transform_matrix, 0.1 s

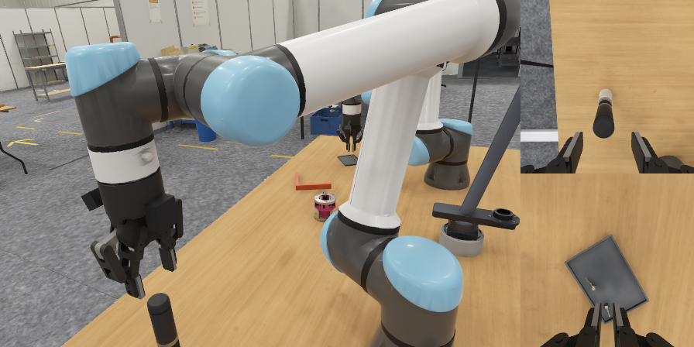R 449 -547 62, 0 0 -100, 100 9 0, 13. L 386 667 283, 1 0 -100, 0 -100 0, 56. Camera 34 938 586, 48 -79 -38, -87 -49 -8
right matrix: -0.086 0.996 -0.001 0.449 0.996 0.086 0.000 -0.547 0.000 -0.001 -1.000 0.062; gripper: 0.013
left matrix: 1.000 0.000 0.009 0.386 0.000 -1.000 -0.003 0.667 0.009 0.003 -1.000 0.283; gripper: 0.056

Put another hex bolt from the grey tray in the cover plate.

right matrix: -0.085 0.996 0.000 0.449 0.996 0.085 -0.008 -0.547 -0.008 -0.001 -1.000 0.060
left matrix: 1.000 0.000 0.008 0.386 0.000 -1.000 -0.003 0.667 0.008 0.003 -1.000 0.283
